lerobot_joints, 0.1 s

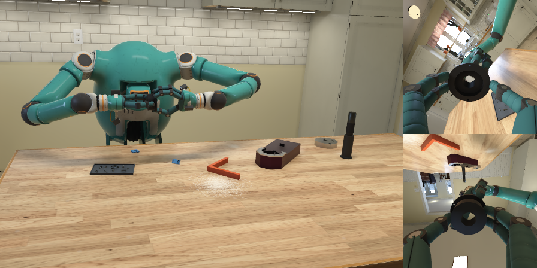R joints 62 49 -26 103 132 -47 -153, 507 -3 234, 1 100 1, -100 1 0, 53, tips 0 -38 145, 12 32 147, -12 31 147. L joints 80 69 -58 104 -4 38 116, 507 24 233, 1 -100 -1, -55 0 -83, 68, tips 0 42 140, 12 -43 145, -12 -43 144. Torso joints 386. Base. Camera 1914 -194 527, -92 26 -28, 26 97 4
{"right_j1.pos": 62.1, "right_j2.pos": 49.1, "right_j3.pos": -25.6, "right_j4.pos": 102.6, "right_j5.pos": 131.6, "right_j6.pos": -47.0, "right_j7.pos": -153.4, "right_grip.pos": 42, "right_thumb_x.pos": 0.0, "right_thumb_y.pos": -38.1, "right_thumb_z.pos": 145.4, "right_index_x.pos": 11.5, "right_index_y.pos": 31.6, "right_index_z.pos": 146.7, "right_middle_x.pos": -11.5, "right_middle_y.pos": 31.4, "right_middle_z.pos": 146.7, "left_j1.pos": 79.9, "left_j2.pos": 69.3, "left_j3.pos": -58.0, "left_j4.pos": 103.5, "left_j5.pos": -4.2, "left_j6.pos": 37.7, "left_j7.pos": 115.9, "left_grip.pos": 54, "left_thumb_x.pos": 0.0, "left_thumb_y.pos": 42.0, "left_thumb_z.pos": 140.1, "left_index_x.pos": 11.5, "left_index_y.pos": -42.9, "left_index_z.pos": 144.5, "left_middle_x.pos": -11.5, "left_middle_y.pos": -43.2, "left_middle_z.pos": 144.4, "t1.pos": 385.6, "forward.pos": 0.0, "left.pos": 0.0, "turn_left.pos": 0.0}

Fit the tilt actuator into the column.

{"right_j1.pos": 62.2, "right_j2.pos": 49.1, "right_j3.pos": -25.5, "right_j4.pos": 102.6, "right_j5.pos": 131.6, "right_j6.pos": -47.2, "right_j7.pos": -153.4, "right_grip.pos": 43, "right_thumb_x.pos": 0.0, "right_thumb_y.pos": -40.0, "right_thumb_z.pos": 145.5, "right_index_x.pos": 11.5, "right_index_y.pos": 33.5, "right_index_z.pos": 146.9, "right_middle_x.pos": -11.5, "right_middle_y.pos": 33.2, "right_middle_z.pos": 146.8, "left_j1.pos": 80.0, "left_j2.pos": 69.3, "left_j3.pos": -58.1, "left_j4.pos": 103.5, "left_j5.pos": -4.3, "left_j6.pos": 37.8, "left_j7.pos": 116.0, "left_grip.pos": 42, "left_thumb_x.pos": 0.0, "left_thumb_y.pos": 27.8, "left_thumb_z.pos": 137.7, "left_index_x.pos": 11.5, "left_index_y.pos": -31.0, "left_index_z.pos": 143.2, "left_middle_x.pos": -11.5, "left_middle_y.pos": -31.2, "left_middle_z.pos": 142.4, "t1.pos": 385.7, "forward.pos": 0.0, "left.pos": 0.1, "turn_left.pos": 0.0}
